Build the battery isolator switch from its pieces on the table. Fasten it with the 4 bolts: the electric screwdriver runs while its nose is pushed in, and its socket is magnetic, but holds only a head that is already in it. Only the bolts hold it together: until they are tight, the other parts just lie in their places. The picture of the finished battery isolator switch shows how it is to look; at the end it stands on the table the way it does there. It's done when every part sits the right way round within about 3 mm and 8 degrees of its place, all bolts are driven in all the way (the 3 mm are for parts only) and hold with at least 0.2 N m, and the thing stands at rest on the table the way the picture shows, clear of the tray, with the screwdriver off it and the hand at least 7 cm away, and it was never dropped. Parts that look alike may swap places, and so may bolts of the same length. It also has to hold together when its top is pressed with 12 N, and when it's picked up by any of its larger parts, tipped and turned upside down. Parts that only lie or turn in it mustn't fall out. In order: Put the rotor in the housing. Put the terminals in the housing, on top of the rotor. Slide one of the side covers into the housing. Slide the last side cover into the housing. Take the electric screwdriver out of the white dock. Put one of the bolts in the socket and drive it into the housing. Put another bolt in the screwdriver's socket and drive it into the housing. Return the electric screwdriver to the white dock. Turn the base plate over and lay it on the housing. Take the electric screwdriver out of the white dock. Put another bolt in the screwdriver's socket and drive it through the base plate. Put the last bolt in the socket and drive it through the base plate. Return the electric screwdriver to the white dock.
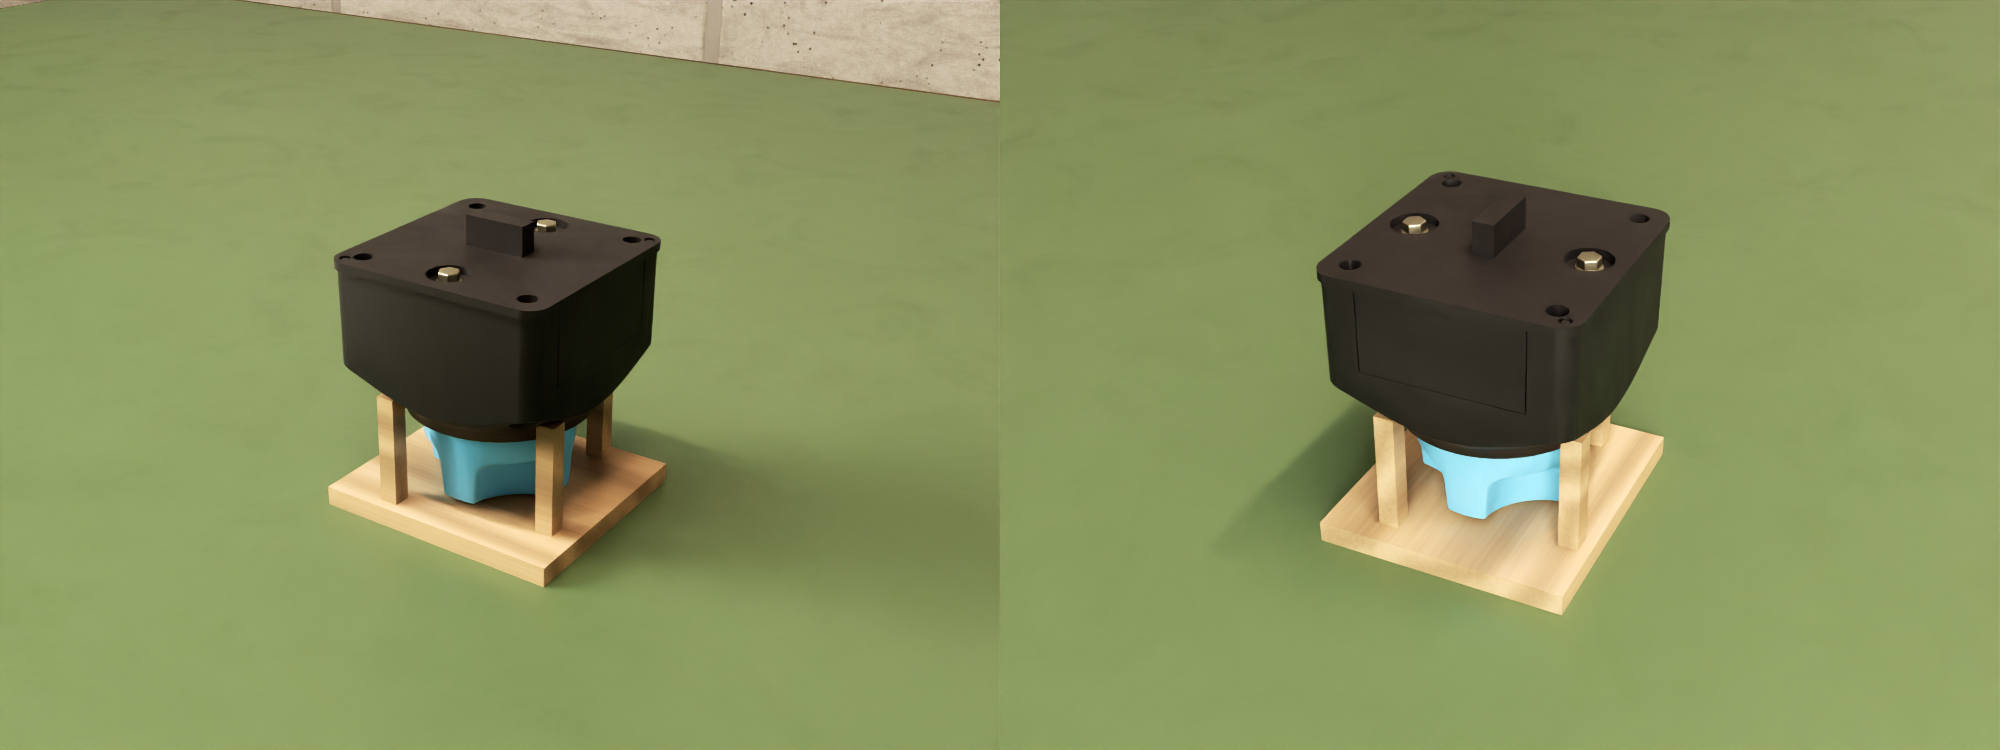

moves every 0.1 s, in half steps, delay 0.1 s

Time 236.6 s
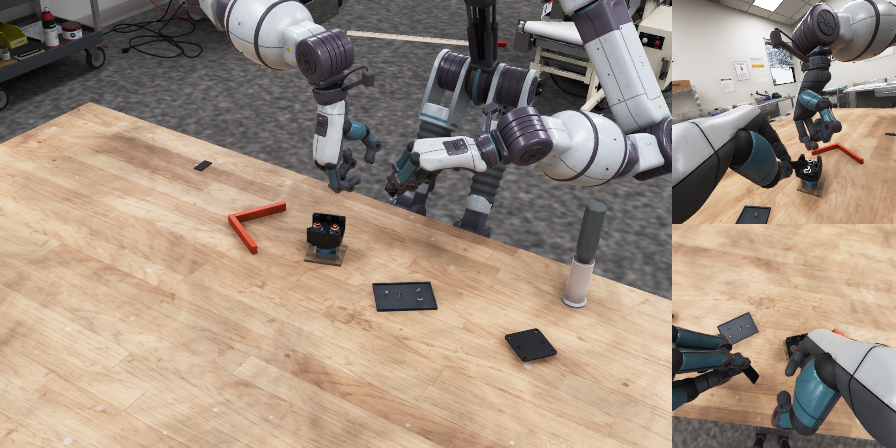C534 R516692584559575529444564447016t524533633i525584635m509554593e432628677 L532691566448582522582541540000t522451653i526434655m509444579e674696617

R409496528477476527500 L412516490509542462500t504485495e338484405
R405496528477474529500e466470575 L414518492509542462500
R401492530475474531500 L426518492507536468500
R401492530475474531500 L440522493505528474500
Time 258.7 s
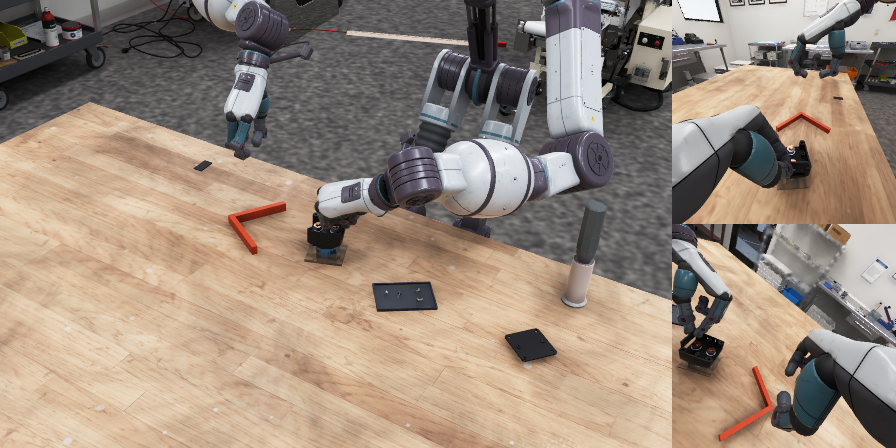C534 R461690598500600500463500407016t524533633i525584635m509554593e417617724 L507709564499586550600500502000t522451653i526435655m509444579e626690592

L502498504494496502500
L502498502494496502500
L502498502
L500498502498498500500
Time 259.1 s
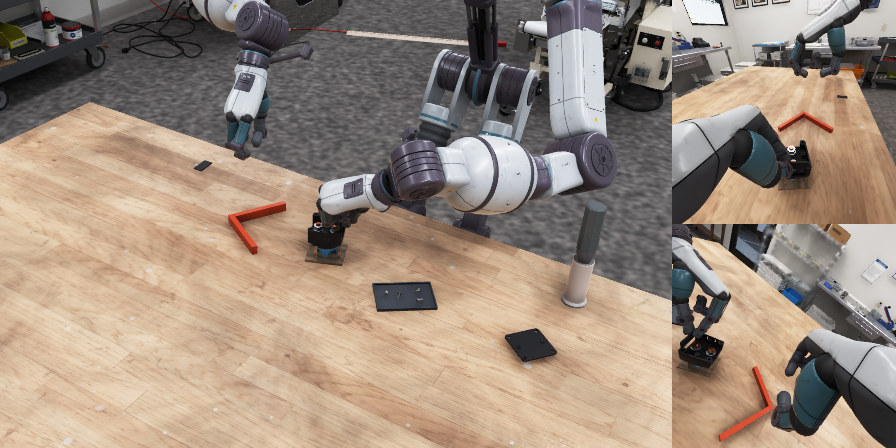C534 R461690598500600500463500407016t524533633i525584635m509554593e417617724 L508709564497588547600501505000t522451653i526435655m509444579e628691593

L500500500i501514494
hold
hold
hold
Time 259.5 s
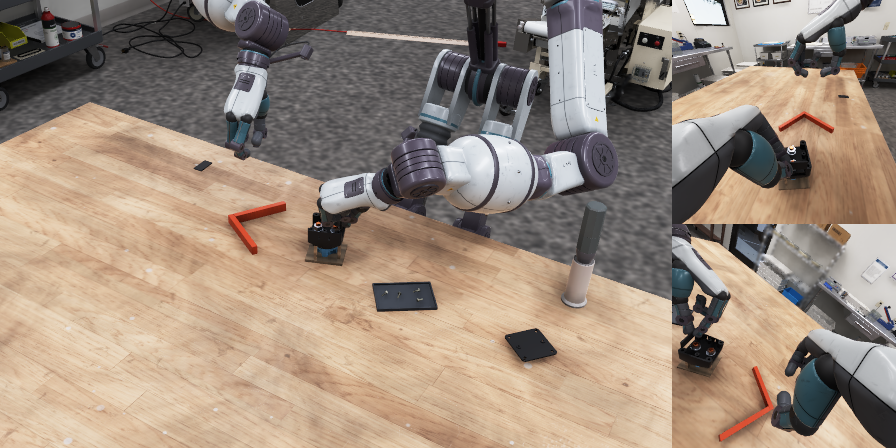C534 R461690598500600500463500407016t524533633i525584635m509554593e417617724 L508709565497589546600501506000t522451653i525434655m509444579e629691593

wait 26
Lt504485495
hold
hold
hold
hold
hold
hold
hold
hold
hold
hold
hold
hold
hold
Lt503485495
hold
hold
hold
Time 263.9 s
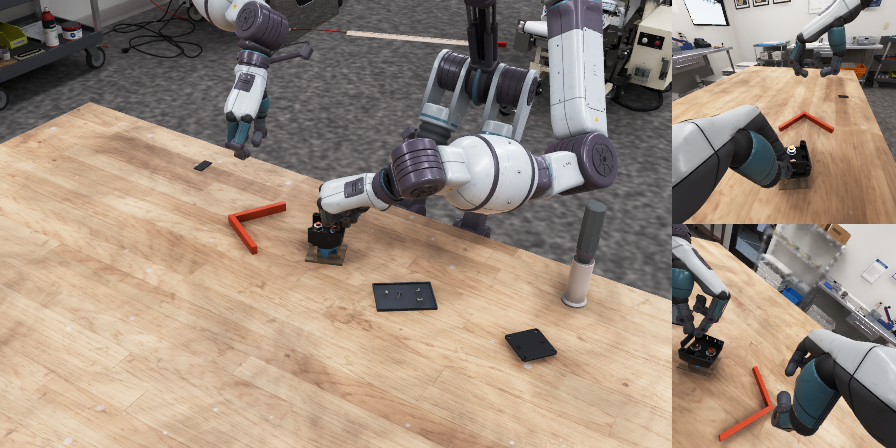C534 R461690598500600500463500407016t524533633i525584635m509554593e417617724 L508709565497588546600501506000t521451653i525434655m509444579e629691593

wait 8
L500500502500500502500
L502500502500498504500
L502502502500498506500
hold
L500502500502500502500
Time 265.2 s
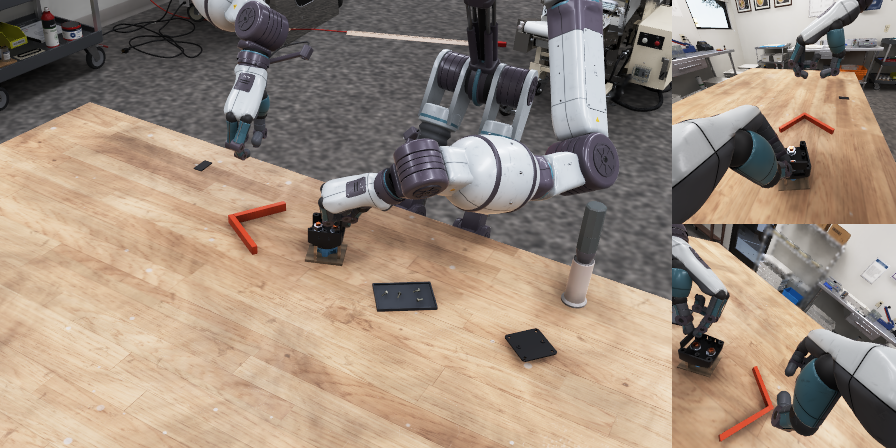C534 R461690598500600500463500407016t524533633i525584635m509554593e417617724 L508709565494588546600503506000t521451653i525434655m509444579e630692595

L500500500504500500500
L502502500
L502500498502500500500
L502502498502500500500
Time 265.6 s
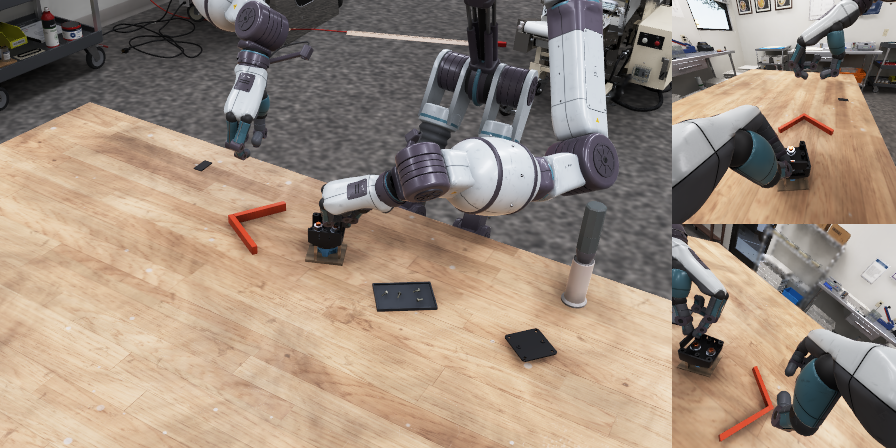C534 R461690598500600500463500407016t524533633i525584635m509554593e417617724 L508709565494588548600504507000t521451653i525434655m509444579e630692595

hold
L498502500504500500500
L496500498
L496502498504500498500
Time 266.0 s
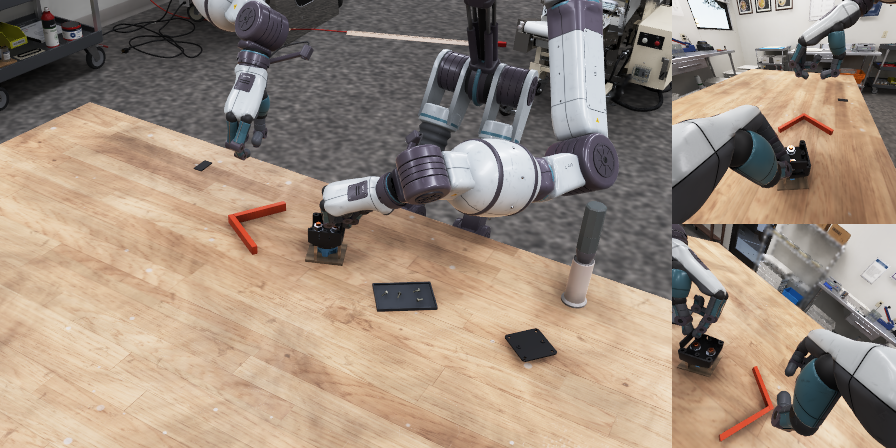C534 R461690598500600500463500407016t524533633i525584635m509554593e417617724 L508710565494587549600504507000t521451653i525434655m509444579e630692595

L500502498
L502502500504500500500
L502500500502500500500
hold
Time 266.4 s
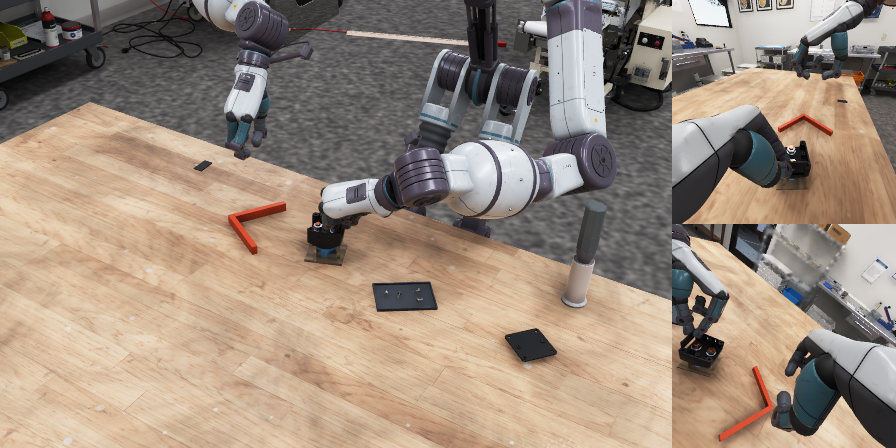C534 R461690598500600500463500407016t524533633i525584635m509554593e417617724 L508710564494586551600503507000t521451653i525434655m509444579e629692595

hold
hold
hold
Lt504485495
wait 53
L500502500
L500502498502500498500
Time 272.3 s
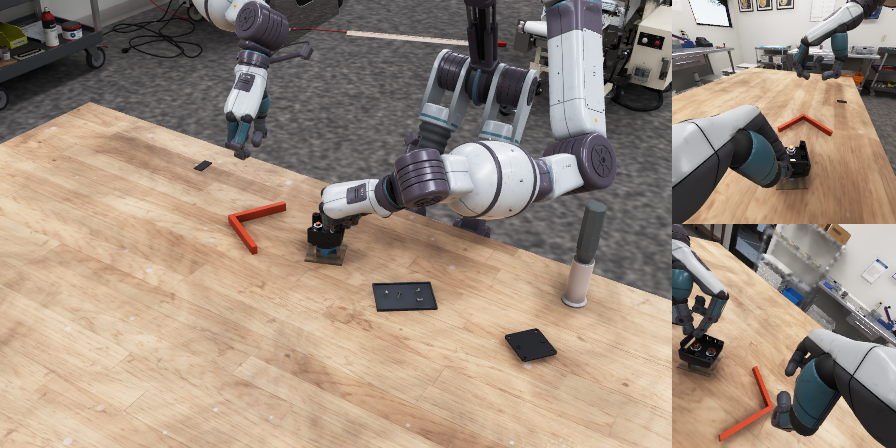C534 R461690598500600500463500407016t524533633i525584635m509554593e417617724 L508710564494585552600502507000t521451653i525434655m509444579e629692594

hold
L500500500500500498500
hold
L500502500
